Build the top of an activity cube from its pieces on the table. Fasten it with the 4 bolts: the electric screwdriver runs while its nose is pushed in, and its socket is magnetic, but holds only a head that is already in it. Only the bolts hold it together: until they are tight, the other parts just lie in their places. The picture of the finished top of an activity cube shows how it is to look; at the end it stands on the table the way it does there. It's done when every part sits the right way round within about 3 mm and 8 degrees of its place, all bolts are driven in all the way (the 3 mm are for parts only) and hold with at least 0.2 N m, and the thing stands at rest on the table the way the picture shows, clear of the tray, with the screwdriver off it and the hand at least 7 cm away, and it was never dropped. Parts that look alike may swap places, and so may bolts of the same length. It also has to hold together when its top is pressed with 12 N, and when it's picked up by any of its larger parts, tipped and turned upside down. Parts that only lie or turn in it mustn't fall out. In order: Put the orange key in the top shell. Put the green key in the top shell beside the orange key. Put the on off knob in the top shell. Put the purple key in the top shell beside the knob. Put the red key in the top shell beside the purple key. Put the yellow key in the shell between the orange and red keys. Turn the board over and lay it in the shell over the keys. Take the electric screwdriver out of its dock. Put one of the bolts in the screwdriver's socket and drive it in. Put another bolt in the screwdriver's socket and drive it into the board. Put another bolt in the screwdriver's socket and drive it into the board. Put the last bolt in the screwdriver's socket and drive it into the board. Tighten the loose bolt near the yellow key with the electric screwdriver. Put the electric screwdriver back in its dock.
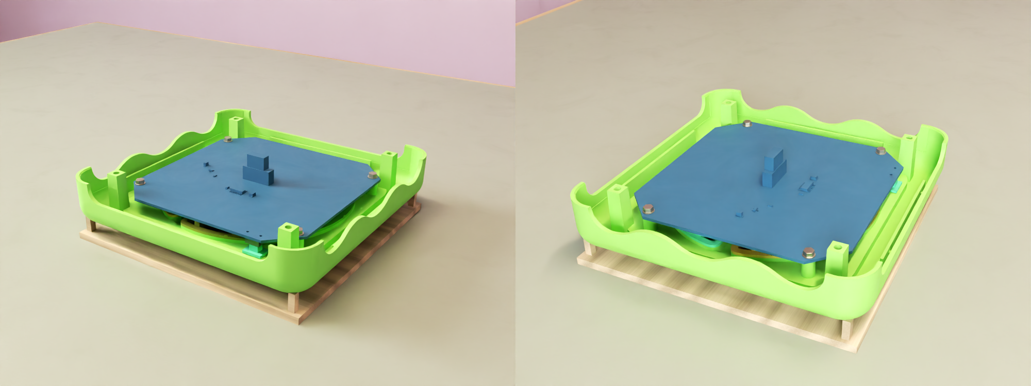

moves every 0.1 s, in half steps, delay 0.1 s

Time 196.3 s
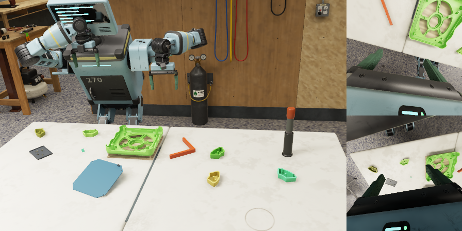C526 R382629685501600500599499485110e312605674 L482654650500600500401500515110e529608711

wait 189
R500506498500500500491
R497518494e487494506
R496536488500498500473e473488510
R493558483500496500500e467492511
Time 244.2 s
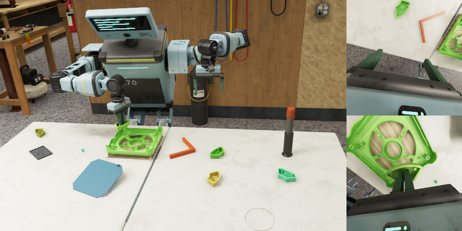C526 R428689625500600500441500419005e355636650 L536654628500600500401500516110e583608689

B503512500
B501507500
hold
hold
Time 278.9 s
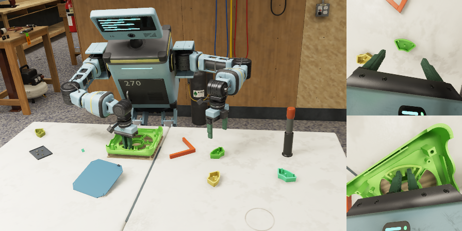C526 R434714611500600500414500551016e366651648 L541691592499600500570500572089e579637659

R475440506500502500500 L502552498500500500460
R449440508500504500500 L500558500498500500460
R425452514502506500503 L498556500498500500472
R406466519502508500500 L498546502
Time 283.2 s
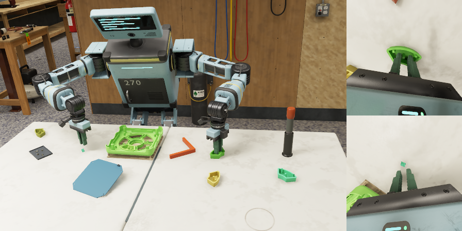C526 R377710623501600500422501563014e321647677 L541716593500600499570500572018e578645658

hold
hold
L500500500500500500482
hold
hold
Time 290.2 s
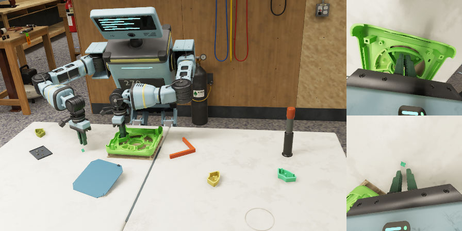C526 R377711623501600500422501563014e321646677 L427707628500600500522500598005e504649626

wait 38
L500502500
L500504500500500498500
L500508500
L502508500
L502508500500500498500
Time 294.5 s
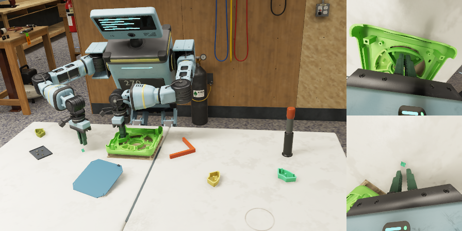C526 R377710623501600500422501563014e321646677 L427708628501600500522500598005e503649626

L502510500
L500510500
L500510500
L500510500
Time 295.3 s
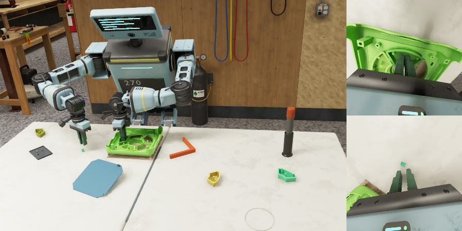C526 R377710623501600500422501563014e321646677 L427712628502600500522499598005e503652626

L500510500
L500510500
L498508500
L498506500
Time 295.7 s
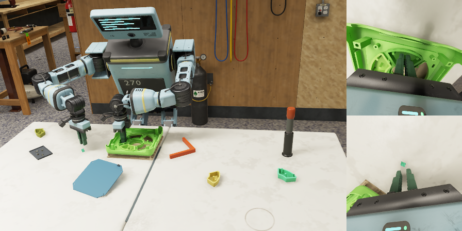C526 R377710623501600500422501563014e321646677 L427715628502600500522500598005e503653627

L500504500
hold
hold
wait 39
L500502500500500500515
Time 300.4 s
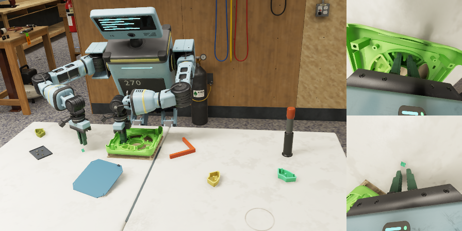C526 R377710623501600500422501563014e321646677 L427716628502600500522500598016e503653627

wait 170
R500496498502494502500 L500488500
R501492496505484503500 L500474500
R503488493507466505500 L506458499
R503484491511452506500 L514446498
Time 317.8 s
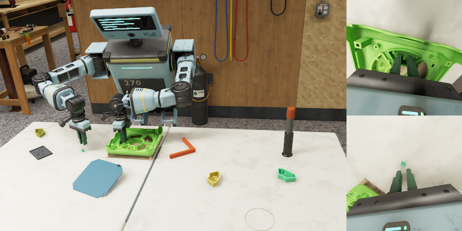C526 R377710623500600501419499559014e322645676 L427713628502600500522500598016e503652626

R502482488513442506500 L536440496e537464490
R502484488515436506500 L562442492
R504488489519434505500 L583452487
R504488487521434503500 L593460485
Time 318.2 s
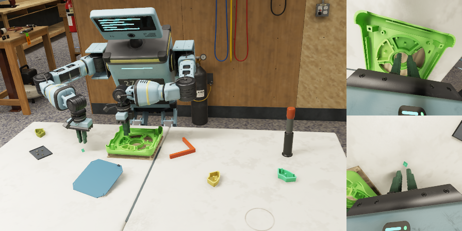C526 R377706620493599509402492521014e327644670 L434701627501600500522500598016e511646625

R504496487520434501500 L595470485
R504502489522434501500e534490470 L595474487e596480517
R502506489522438499500 L597478485
R500512490522442497500 L600480480500500500500
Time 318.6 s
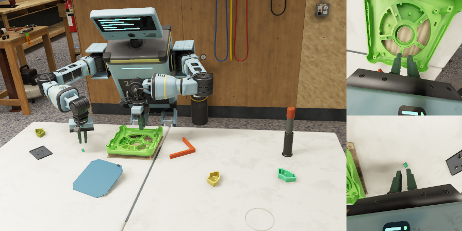C526 R378705618485597519405491470014e334642663 L455693624501600500522500598016e531642627

R499524494518454497500 L598482482
R497532496512468498500 L597480485
R496532501506484499500 L597480485
R497528505502494500500 L599482484502500500500e581484552
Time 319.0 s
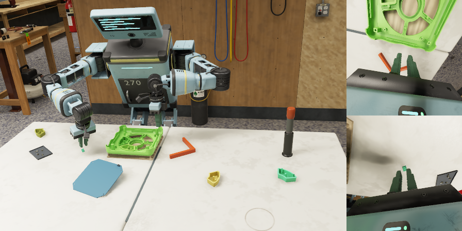C526 R378710616479594525421499439014e339644659 L476689620501600500522500598016e551639634

R498516502 L596482483
L593484483
L581488487
L567490489
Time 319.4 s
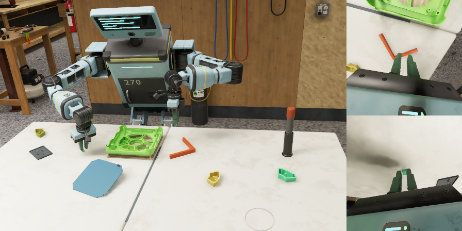C526 R377714617478594526423499437014e340645660 L497685617500600500522500598016e568637646

L549494490
L534496495
L516498498
hold
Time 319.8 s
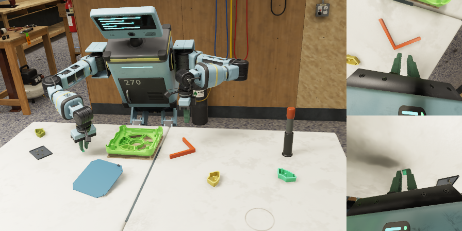C526 R377714617478594526422499437014e340645660 L508684615500600500522499598016e574636653

L500500500
hold
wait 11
R498508502500498498500
R497516507499496496500
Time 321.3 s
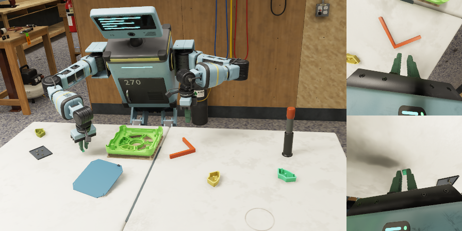C526 R377714617478594526423499437014e340645660 L509683615501600500522499598016e575636653

R495518507
R497512505
R498508502
R498508502
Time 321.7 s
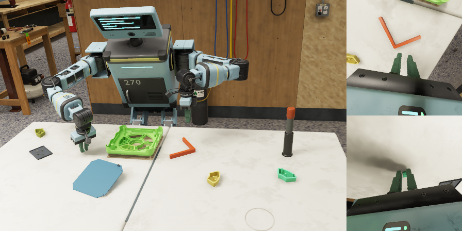C526 R377717618480595525424501435014e339647661 L509683615501600500522499598016e575636653

R498508502
R500508502
hold
hold
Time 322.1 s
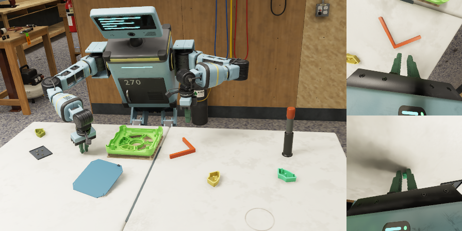C526 R377719618480595525424501435014e338648661 L509683615501600500522499598016e575636653

R500500500500500500486
hold
hold
hold
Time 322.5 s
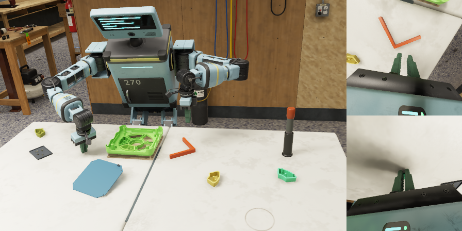C526 R377719618480595525424501435006e338648661 L509684615501600500522499598016e575636653

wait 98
R500494500
R500482500
R502460500
R505434503500498498500
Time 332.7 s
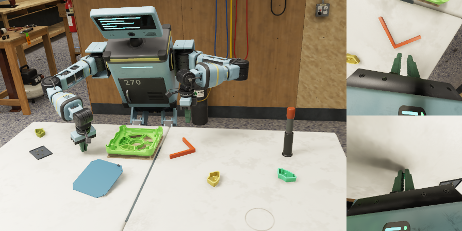C526 R377716619480595525424501435006e338647661 L509684615501600500522499598016e575636653

R513416508499496494500
R529412516498492486500
R544418523497488478500
R558430531494484473500
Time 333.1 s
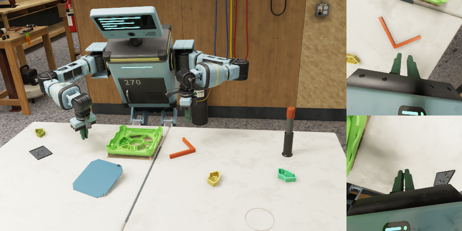C526 R381698621486596522427505432006e335640662 L509684615501600500522499598016e575636653

R566446536491482469500
R573460537489480467500
R575470537486480466500
R577478536484478464500e484506515
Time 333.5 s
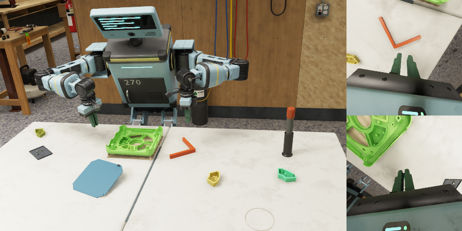C526 R396687629505599514440514422006e331637666 L509684615501600500522499598016e575636653

R579484538482478464500
R581488538481478467500
R579494536479478467500
R577502536477478467500
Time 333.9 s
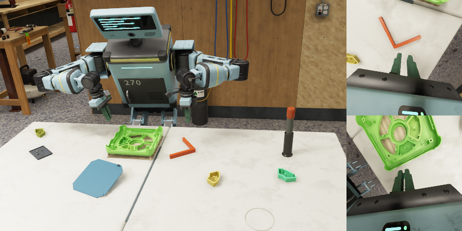C526 R413684637528596503457515411006e328640668 L509683615501600500522499598016e575637653

R577512538477480467500
R575528537477482471500
R566544532478484475500e503548506
R550562524483488480500 Le502494502
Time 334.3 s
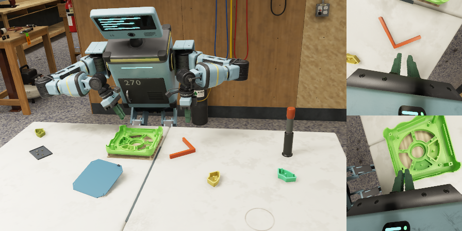C526 R429688645549587492473506404006e328648670 L509683615501600500522499598016e575637653

R533572517488492486500
R518572509493496491500
R507564505
R500546500498500500500
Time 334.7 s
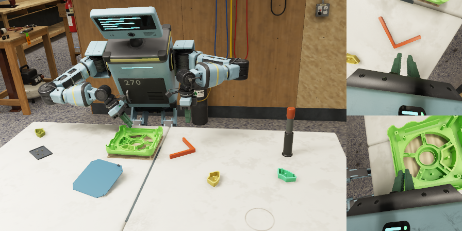C526 R435702648557581488479501402006e329659673 L509684615501600500522499598016e575636653

R498528500
R498512500
hold
hold
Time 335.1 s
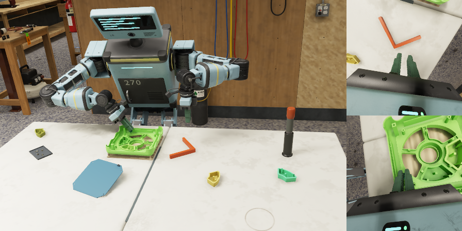C526 R435707648557581488479500402006e329663674 L509683615501600500522499598016e575636653

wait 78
R500504500
R498506502
R498506502
R498506500
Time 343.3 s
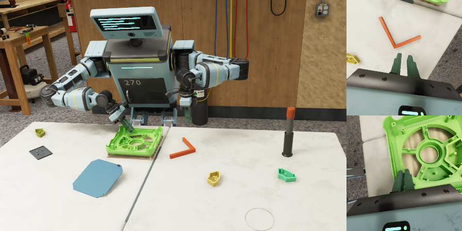C526 R435708648557581488479500402006e329663674 L509684615501600500522499598016e575636653

R498506500
R498508500
R500510500
R502510500
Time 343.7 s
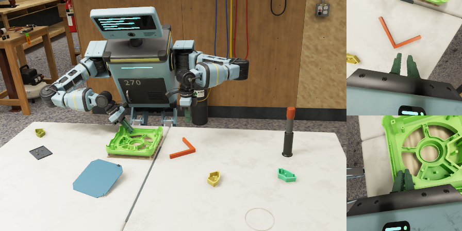C526 R435709648557581488479500402006e329664675 L509684615501600500522499598016e575636653

hold
hold
hold
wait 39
R500500500500500500514
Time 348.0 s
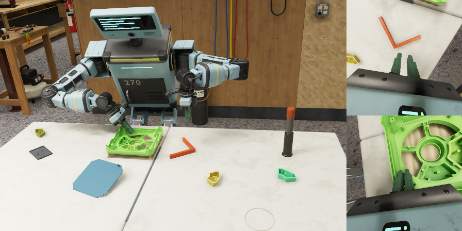C526 R435711648557581488479500402006e329664675 L509684615501600500522499598016e575636653

R500500500500500500505
hold
hold
hold
hold
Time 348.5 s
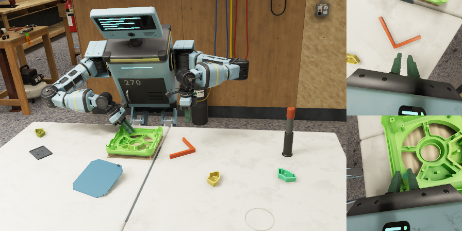C526 R435711648557581488479500402020e329664675 L509684615501600500522499598016e575636653

hold
hold
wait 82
R500498500
R500484498
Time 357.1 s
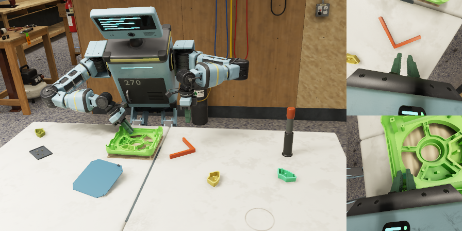C526 R435711648557581488479500402011e329664675 L509684615501600500522499598016e575636653

R498468498
R483452497498498502500e487464492
R465444493499496506505
R438446490497492509500
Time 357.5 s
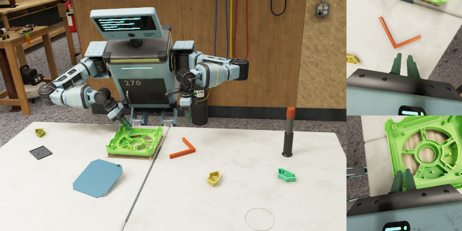C526 R432703647556582488480499402011e328660674 L509684615501600500522499598016e575636653

R417452489496488511500
R403466489496486513500
R401476487494486515500
R399482490494486515500e459462561
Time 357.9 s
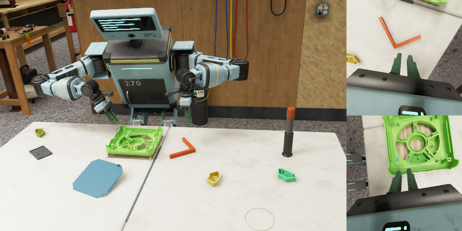C526 R414694645550586489488494401016e318650682 L509683615501600500522500598016e575636653

R398486496496484515500
R397490500496484515500
R395492504496484515500
R396490506496484515500
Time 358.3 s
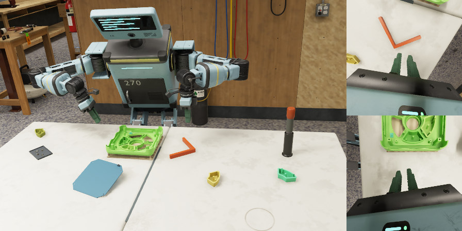C526 R392691644541591491500490401016e310643696 L509684615501600500522499598016e575636653

R396492508497484517504
R397496512497482517500
R395500517498482514500
R396504521498482514500
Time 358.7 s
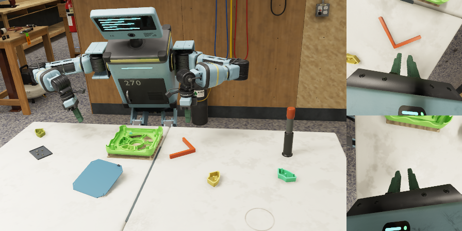C526 R370689646532594493514488402020e305640710 L509684615501600500522499598016e575636653

R399504524499484516500
R399504528499484516500
R399506530500482514503
R402508534500482514500
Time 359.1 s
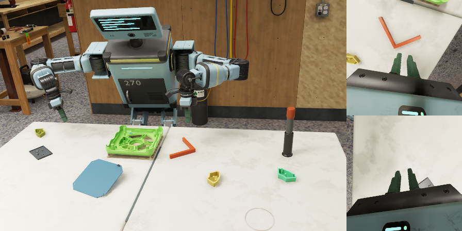C526 R347690652522597495528489405020e304637724 L509684615501600500522499598016e575636653

R402508536500482514497
R403512542500482514500
R406516545500484514500
R406520547500484514500e508494551
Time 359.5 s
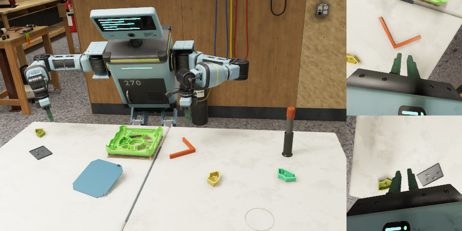C526 R326692660513599497541492409018e304634736 L509684615501600500522499598016e575636653

R410524547502484514500 Le502498502
R418534545502484514500e508496539
R428544542502486512500 Le502494502
R448554532501490508500
